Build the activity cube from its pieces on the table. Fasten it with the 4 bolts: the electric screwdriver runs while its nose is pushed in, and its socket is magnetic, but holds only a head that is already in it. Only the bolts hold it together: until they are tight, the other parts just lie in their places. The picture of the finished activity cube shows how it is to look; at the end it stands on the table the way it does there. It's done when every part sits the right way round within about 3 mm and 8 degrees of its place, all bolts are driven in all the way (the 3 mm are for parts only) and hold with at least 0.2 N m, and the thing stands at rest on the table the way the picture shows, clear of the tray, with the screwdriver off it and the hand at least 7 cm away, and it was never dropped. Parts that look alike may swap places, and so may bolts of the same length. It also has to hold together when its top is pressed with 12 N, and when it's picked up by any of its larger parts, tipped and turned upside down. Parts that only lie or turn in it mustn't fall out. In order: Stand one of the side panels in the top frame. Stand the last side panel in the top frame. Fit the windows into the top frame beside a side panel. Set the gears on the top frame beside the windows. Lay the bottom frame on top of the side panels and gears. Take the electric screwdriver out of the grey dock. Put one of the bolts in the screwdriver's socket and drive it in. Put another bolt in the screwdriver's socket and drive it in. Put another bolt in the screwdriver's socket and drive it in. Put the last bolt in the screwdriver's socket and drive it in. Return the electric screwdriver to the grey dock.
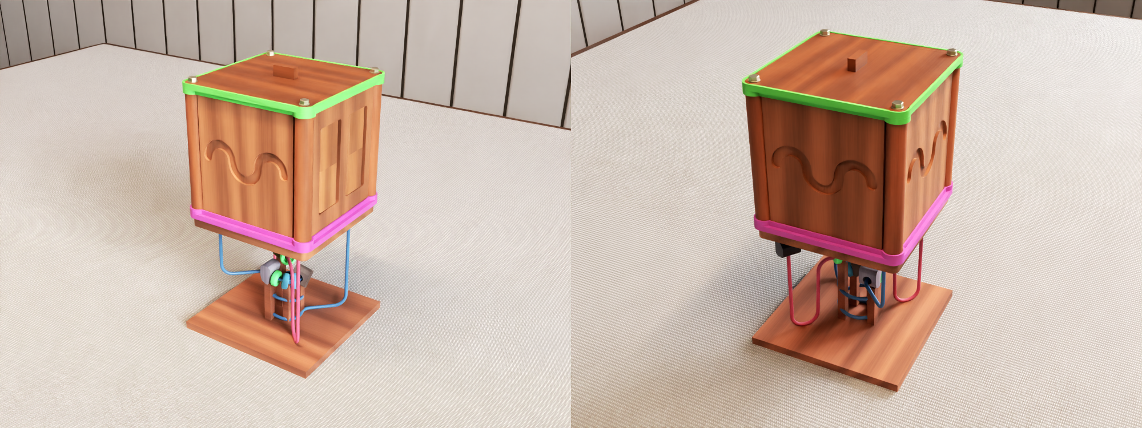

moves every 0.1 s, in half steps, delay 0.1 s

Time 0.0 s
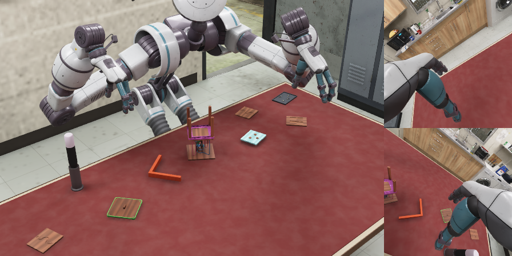C531 R429708660500600500563500423119t521487652i530630654m506630655e356745713 L603699656500600500437500578119t521514652i530370654m506370654e614724754

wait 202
R500494500 L500492500
R498482501 L498480501
R498470501e507478493 L498468501e491472501
R498460501e509468496 L498458501e488462504
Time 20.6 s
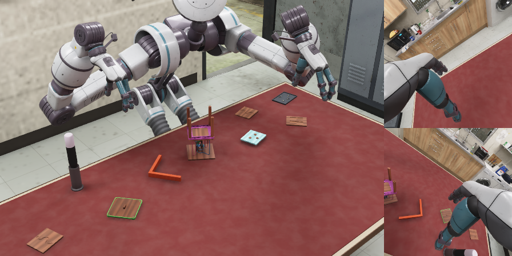C531 R429705660500600500563500423119t521487652i530630654m506630655e356743712 L603697656500600500437500578119t521514652i530370654m506370654e614723754

R501450502e508458497 L498448501e485452503
R501446502500500500500e506452498 L498446501e482452503
R500438500e506444498 L500438500499500498500e481444501
R500432500e507438500 L500432500e480438502
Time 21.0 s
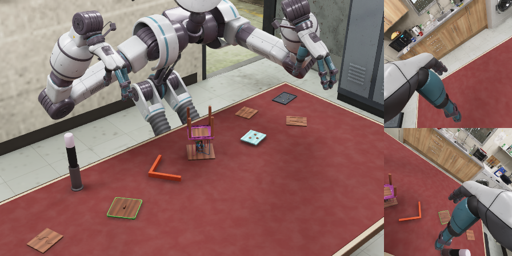C531 R429694660501600500563499423119t521487652i530630654m506630655e357735710 L602685656500600500437500578119t521514652i530370654m506370654e612713754

R500426500e508432501 L500426500e478432504
R500424500e510430503 L500422500e475426506
R500424500e512430506 L501422502e473424507
R500424500499500498500e514432509 L498424501e471424511
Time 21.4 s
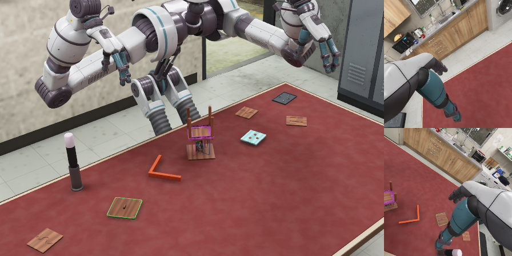C531 R429678660501600500563499423119t521487652i530630654m506630655e356720708 L603669656500600500437500577119t521514652i530370654m506370654e609699752

R500428500e517434513 L498426501e469426515
R500434500e519438516 L500432500e466428517
R500440500e520442518 L500442500e464434521
R500448500e522450521 L500452500e460444524
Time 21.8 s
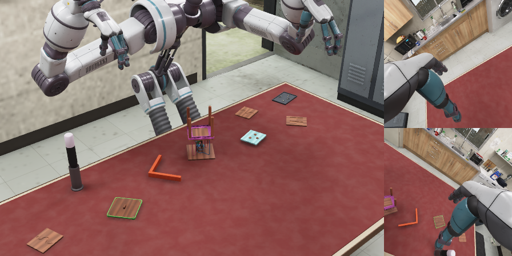C531 R429664660502600499563498423119t521487652i530630654m506630655e356706706 L602654657500600500437500577119t521514652i530370654m506370654e606685752

R502460499501500502500e524462522 L500464500e459454525
R502472499e525472521 L502478499e457464526
R503484498e524484522 L503492498e459476525
R502496496501500502500e522494521 L503504498500500500500e461490521
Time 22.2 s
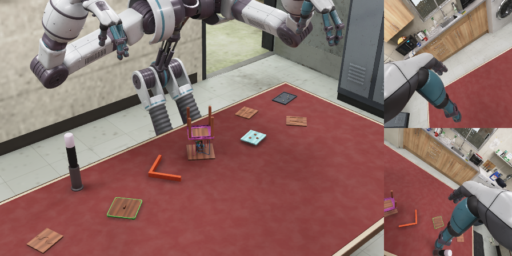C531 R429656660501600500564499423119t521487652i530630654m506630655e356697706 L603647656500600500437500577119t521514652i530370654m506370654e603676752

Re521500519 L502508499e467494519
Re516502516 Le476494518
Le485492513
R501500502
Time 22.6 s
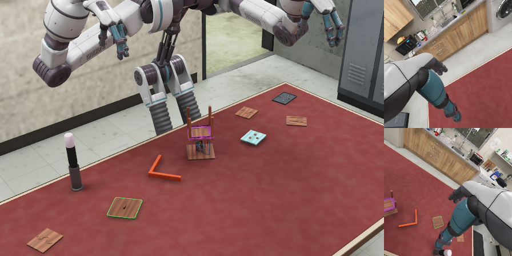C531 R429656659501600500564500423119t521487652i530630654m506630655e359696708 L603647656500600500437500578119t521514652i530370654m506370654e599676754

hold
hold
hold
hold
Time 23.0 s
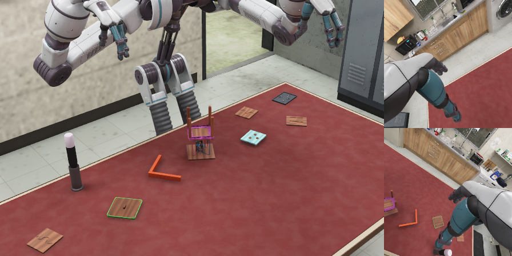C531 R429656659500600500564500423119t521487652i530630654m506630655e359696709 L603648656500600500437500577119t521514652i530370654m506370654e598676755

hold
hold
hold
hold
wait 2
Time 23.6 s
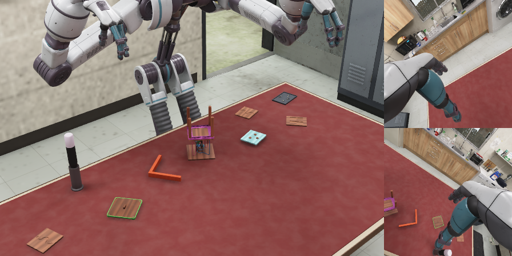C531 R429656660501600500564500423119t521487652i530630654m506630655e359696709 L603648656500600500437500577119t521514652i530370654m506370654e598676755

hold
hold
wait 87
B500498500
B499495500
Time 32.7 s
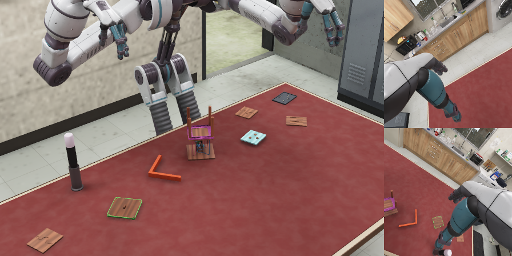C531 R429656660501600500564500423119t521487652i530630654m506630655e359696709 L603648656500600500437500577119t521514652i530370654m506370654e598675755

B497490500
B496485500
L494498499500500500500 B495480500
R494502499500500500500 B494475500
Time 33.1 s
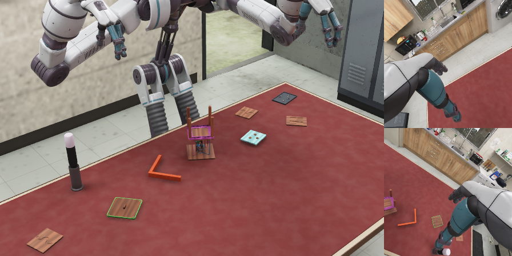C531 R426656658500600500564500423119t521487652i530630654m506630655e356696707 L600648655500600500437500577119t521514652i530370654m506370654e595675753

L498500497 B493471500
B492469500
B492466500
B491464500
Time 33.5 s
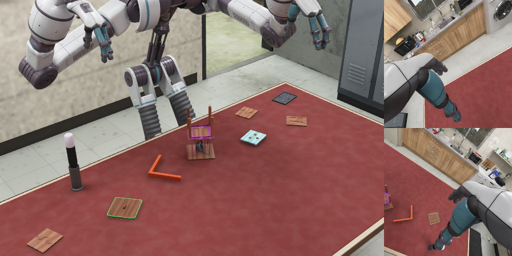C531 R415656653500600500564500423119t521487652i530630654m506630655e345696702 L589648649500600500437500577119t521514652i530370654m506370654e584675748

R499500498 B491463500
B490462500
B490462500
B491462500
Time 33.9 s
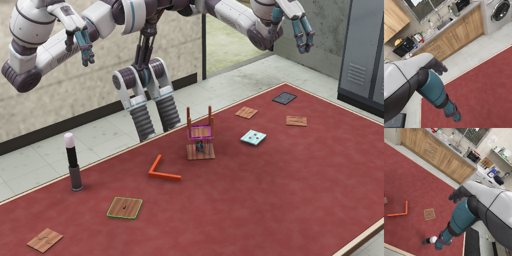C531 R400656646500600500563500423119t521487652i530630654m506630655e330696695 L574648642500600500437500577119t521514652i530370654m506370654e569675741

B492464499
B492466499
B492469500
B493471500
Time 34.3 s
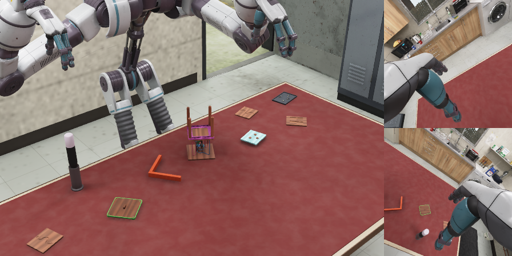C531 R386656639500600500563500423119t521487652i530630654m506630655e316696689 L559648635500600500437500578119t521514652i530370654m506370654e555675734

B494475500
B495479500
B496484500
B497489500
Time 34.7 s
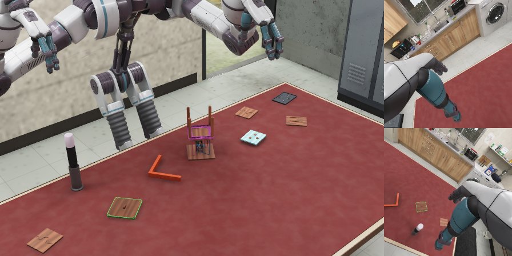C531 R375656634501600500563500423119t521487652i530630654m506630655e306696684 L549647630500600500437500578119t521514652i530370654m506370654e545675729

B498494500
hold
hold
hold
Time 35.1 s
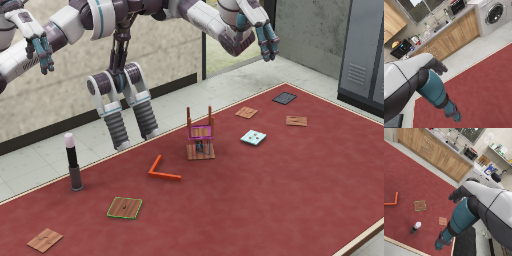C531 R372656633500600500563500423119t521487652i530630654m506630655e303696682 L546647629500600500437500578119t521514652i530370654m506370654e542675728

hold
hold
hold
hold
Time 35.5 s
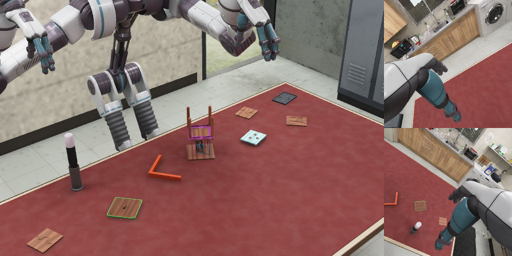C531 R373656633500600500563500423119t521487652i530630654m506630655e303696682 L547648629500600500437500578119t521514652i530370654m506370654e542675728

hold
hold
hold
hold
hold
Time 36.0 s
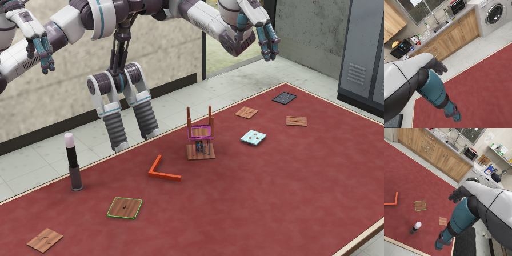C531 R373656633500600500563500423119t521487652i530630654m506630655e303696682 L546648629500600500437500578119t521514652i530370654m506370654e542675728

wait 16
Rm500499500
Ri497500500m500482500
Ri494500500m500450485
Ri493500499m502433457
Ri494500499m503445442
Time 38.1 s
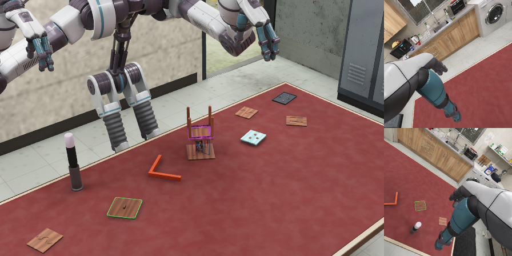C531 R373656633500600500563500423105t521486652i526629653m505595648e303696682 L546648629500600500437500578119t521514652i530370654m506370654e542675728

Rm503474455
Ri499500500
Rm500499493
hold
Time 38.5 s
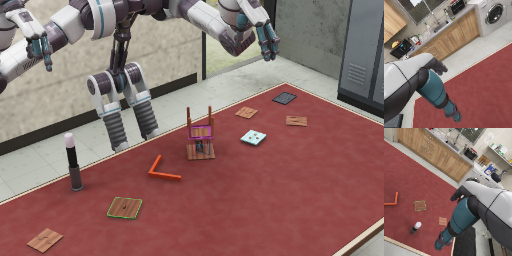C531 R373656633500600500563500423086t521486652i521629653m509555595e303696682 L546648629500600500437500578119t521514652i530370654m506370654e542675728

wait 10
Rt500502501i500492502 Lt500499500i500501500m500502500
R504498495t500505501i500488502 L500504503t500495501i500505501m500505500e506500505
R508496487501498502500t500508501i500486501e488478504 L501508504t500492501i500508501m500508500e515500511
R512500482501490504500t500510501i500489500e477464509 L501516512499502498500t500490501i500510501m500510500e526504523
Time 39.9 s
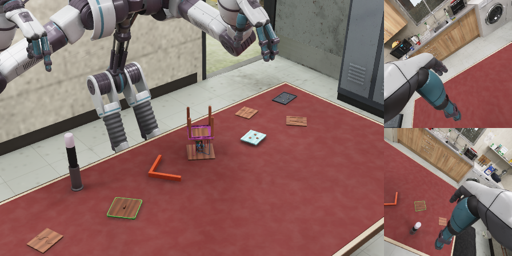C531 R373655632500600500564500423078t522489652i522620655m508555593e303696682 L546648630500600500437500578117t522510653i530374654m506373654e542675728

R515506479500482510500t500512501i500496500e473456510 L502522520500506497500t500489500i500510500m500511500e539508534
R519512474499474513500i500496500e477452506 L502530530501510494500t500489500i500510500m500511500e547514545
R524518468499468516500 L504534536501514494500t500489500i500510500m500511500e550518553
R525522462499466516500t500502498 L505536541501514494500t500489500i500510500m500511500e551518557
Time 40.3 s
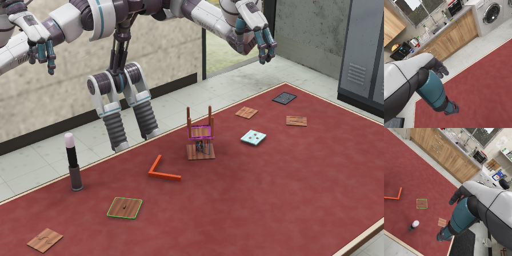C531 R376657627492600500574506433060t522502655i522611655m508555593e298686684 L547653634504600500441502581090t522497653i530387655m506386654e550677735

R524526461499466516500t500500499 L506540543502514496500t500489500i500511500m500511500e552516559
R524530461499466516500t500503499 L503540542502514496500t500489500i500511500m500512500e550514560
R525530462499466516500t500501500i500498500 L502534540501514494500t500490500i500511500m500512500
R524530465499466516500t500502500i499500500 L502534540501514494500t500491500i500511500m500511500
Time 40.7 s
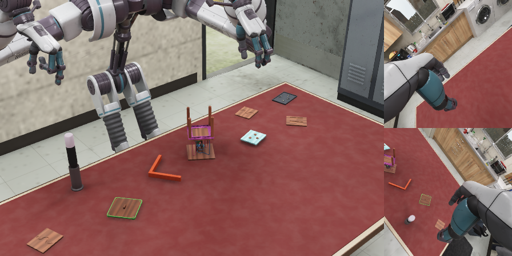C531 R381663619480598497587516454058t522504653i522610654m508555593e297677681 L548661643509600500450504586063t522484653i530401655m506401655e561680747

R520532466501464514500 L500536542500514497500t500491500i500506500m500505500
R520534466501464514500i500501500 L504538544502512496500t500493500i500506500m500505500
R521532468499466513500 L505536541501512494500t500498500
R519534469498466514500 L505536541501512494500t500498500m500503500
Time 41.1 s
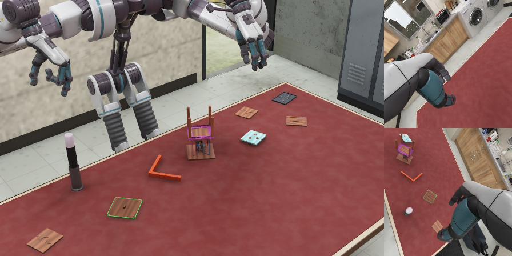C531 R385670611471595491594526478057t522505653i521610655m508555593e298667678 L549669652513599499459506591044t522474653i530410655m506409654e566688756

R518536470498464514500 L503536542501512494500t500495499i500505499m500502499
R516536471499464513500 L502536543502512496500t501487498i500509498m500504499
R516536471499464513500 L502536543502512496500t500499500i500499500m500501500e517524552
R515536472499464513500 L503536542501512494500m500499501
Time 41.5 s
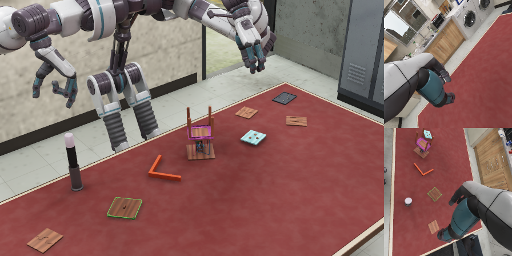C531 R388677604465592482593536502057t522505653i522610655m508555593e300656675 L549676661517598498467508594031t522467652i530417654m506413654e569695766

R516536474499464513500 L503536542501512494500
R514538475501464514500 L503538542502512496500i500498500
R513538473501464514500 L505534541501512494500
R511538475499464513500 L504536539501512494500t500501500
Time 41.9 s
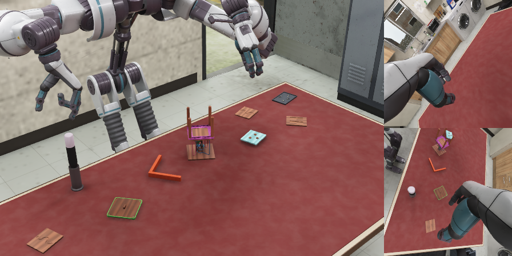C531 R391685598462588472585545527057t522505653i522610655m508555593e305645671 L550684670522598496476509597040t522471653i530412655m506412655e573700778

R510538476499464513500 L502534540501512494500
R508538480502464513500 L502534543502512496500
R508538480502464513500 L502534543502512496500
R506540478502464513500 L503536542501512494500
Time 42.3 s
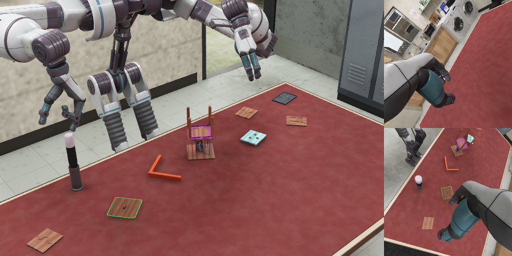C531 R393693593462585463570552548057t522505653i522610655m508555593e311636667 L551691678526597495485509598040t521472653i530411654m506412655e575705790

R506540478502464513500 L503536542501512494500
R505542479502466513500 L503538542501512494500
R506542481502466513500 L503538542501512494500
R504542482503464515500 L503536542501512494500
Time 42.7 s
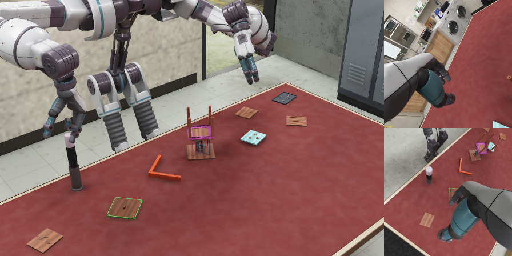C531 R394702588465582455550557565057t522505653i522610655m508555593e318630662 L552699687530595492495510599040t521472653i530411654m506412655e577709803

R504542482503464515500 L503534542501512494500
R504542485505464514500 L503536542502512496500e494518561
R502542486505464514500 L502536540502512496500
R499544486506466515500 L502536540501512494500
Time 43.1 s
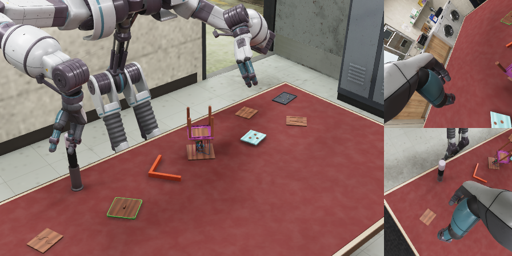C531 R395711584469580449525559577057t522505653i522610655m508555593e326626658 L553706696533594490504509600040t521472653i530411654m506412655e577712816

R498544484506466515500 L503536542501510494500
R499544486506466515500 L504538544501512494500
R498544487506466515500 L504536544501512494500
R496544488507466517500 L504536544501512494500
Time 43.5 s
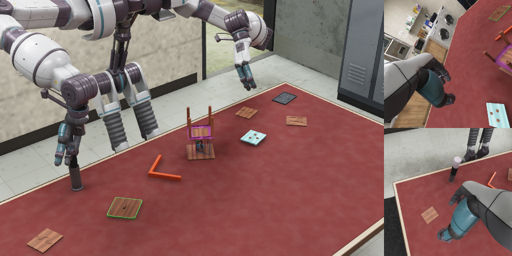C531 R395720581474580445498556583057t522505653i522610655m508555593e334625654 L554714705536592488513508599040t521472653i530411654m506412655e576713831

R496544491507466517500 L503536542501512494500
R496546491510466517500 L503538542501512494500
R496548491510468517500 L503536542501512494500
R494548492510468517500 L503538542501512494500
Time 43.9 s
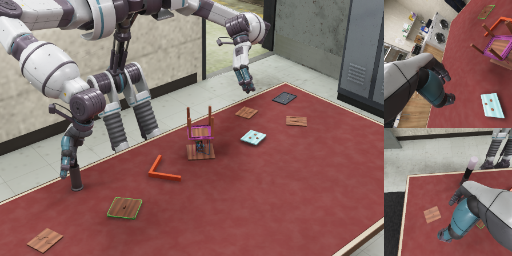C531 R394730578478581445470548582057t522505653i522610655m508555593e342625650 L555722714539591485522507597040t521472653i530411654m506412655e575711846

R493548493510468517500 L503538542501512494500
R493550493511470519500 L503538542501512494500
R491552494512470521500 L505538541499512496500
R492552496512470521500 L505538541499512496500
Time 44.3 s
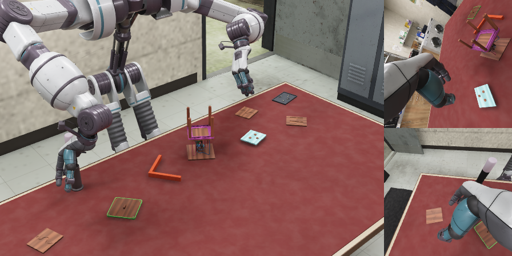C531 R392741577480582447446536576057t522505653i522610655m508555593e351627646 L556729722542589482531505595040t521472653i530411654m506412655e573705861

R490552497514470519500 L503538542501512494500
R490554500515472521500 L502536540501512494500
R486558501515474521500 L502538540501512494500
R486560501516474523500 L504540539501514494500
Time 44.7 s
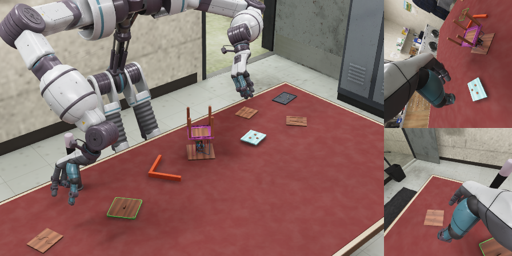C531 R390752577478585452427518566057t522505653i522610655m508555593e361631642 L556737731544587478539504592040t521472653i530411654m506412655e571696874

R487562502517476520500 L502540538501512494500
R489562505512482516500 L502534530500508497500
R487558507506490508500 L502528523
R494542505502496503500 L502520513500502500500
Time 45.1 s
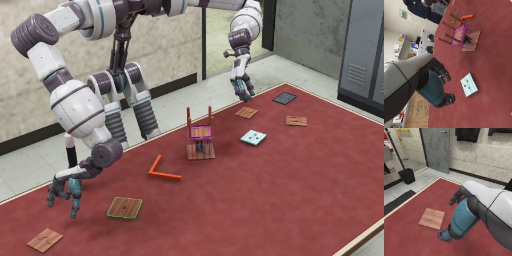C531 R387766578474586457416502555057t522505653i522610655m508555593e371638639 L557745737545586475546502589040t521472653i530411654m506412655e570687883

R497526502 L500512507
R500510500 L500506503
hold
R500500500
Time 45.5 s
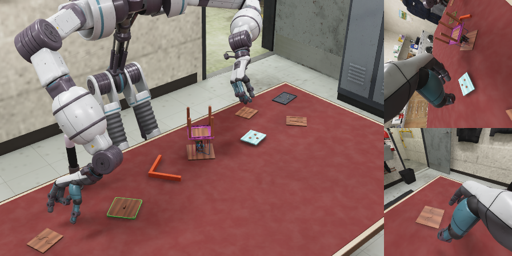C531 R386770578473587458416501554057t522505653i522610655m508555593e373641638 L557747739545586475546502589040t521472653i530411654m506412655e569684885

L500500500
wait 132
R495502496
R490502490
R482504481
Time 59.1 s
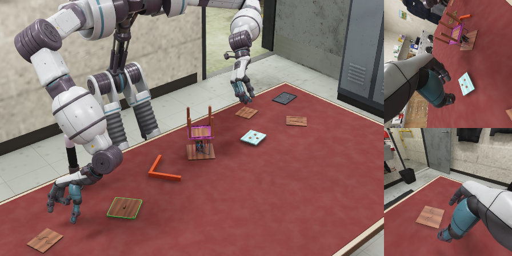C531 R386771578474587457416501554057t522505653i522610655m508555593e373642638 L557747739545586475546502589040t521472653i530411654m506412655e569684885

R475508471
R466516463500498500500
R461522459
R460530462
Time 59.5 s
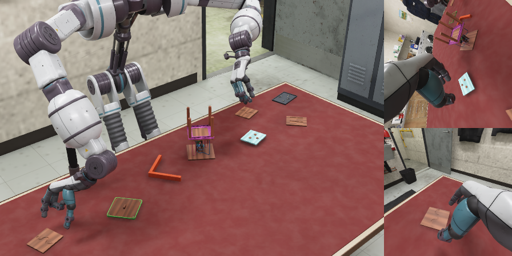C531 R381772572474587458416501554057t522505653i522610655m508555593e372644638 L557747739545586475546502589040t521472653i530411654m506412655e569684885

R467536467
R478538479
R489534488
R496524495
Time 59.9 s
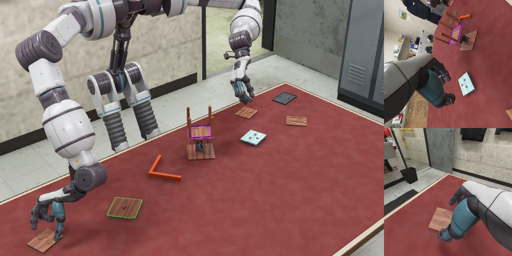C531 R374780565474587458416500554057t522505653i522610655m508555593e373651637 L557747739545586475546502589040t521472653i530411654m506412655e569684885

R499514498
R500504500499498498500
hold
hold
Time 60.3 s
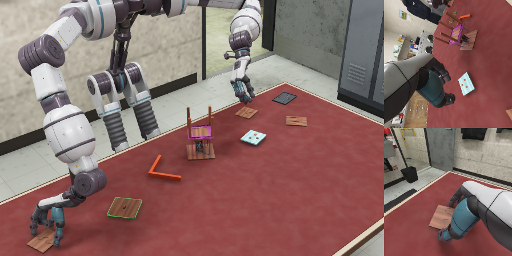C531 R373783565474587457415501553057t522505653i522610655m508555593e374654637 L557747739545586475546502589040t521472653i530411654m506412655e569684885

hold
hold
R500502500
hold
R500502500
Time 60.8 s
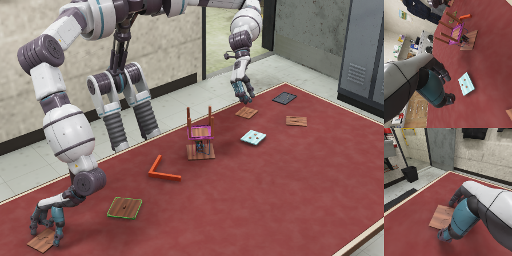C531 R373783565475587457415501553057t522505653i522610655m508555593e374654637 L557747739545586475546502589040t521472653i530411654m506412655e569684885

R500502500
R500504500
R500504500i500499500
Rt500504500i500496500
Rt500508500i500492500
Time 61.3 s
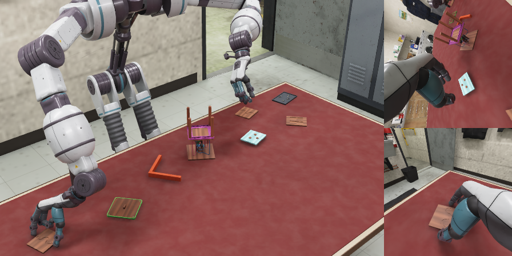C531 R373784565475587457415501553057t522505653i522610655m508555593e374654637 L557747739545586475546502589040t521472653i530411654m506412655e569684885

Rt500511500i500489500
Rt500511500i500488500
Rt499511500i500488500
Rt499500500i500498500
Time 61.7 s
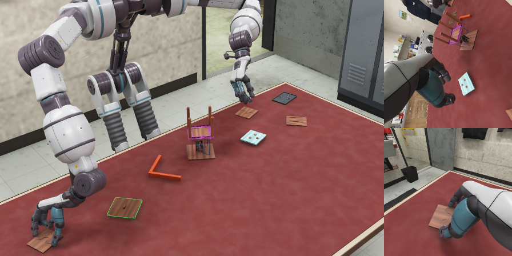C531 R373784565475587457415501553043t522515653i522601655m508555593e374654637 L557747739545586475546502589040t521472653i530411654m506412655e569684885

R500504500t500505500i501493500m500500497
Rt500506499i501492499m500499496
Rt500508499i500491499
R500504497500500500500t500509499i500491499m500500496
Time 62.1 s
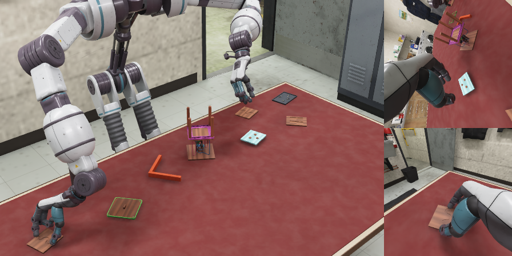C531 R373784565474587457415501553034t522520653i522595655m508554590e374654637 L557747739545586475546502589040t521472653i530411654m506412655e569684885

Rt500509499i500490499m500500496
Rt500510499i501489499m500500496
Rt500511499i501488499m500500496
Ri501487498m500500496
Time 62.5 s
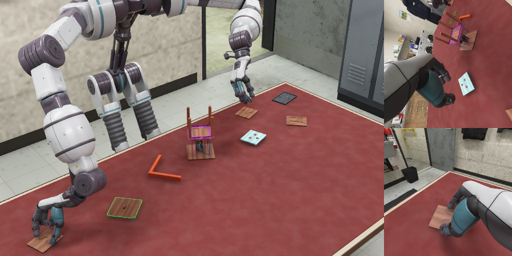C531 R373784565474586457415501553033t522521653i522594655m508554586e374654637 L557747739545586475546502589040t521472653i530411654m506412655e569684885

Rm500500496
Rm500500497
R502504499m500501497
hold
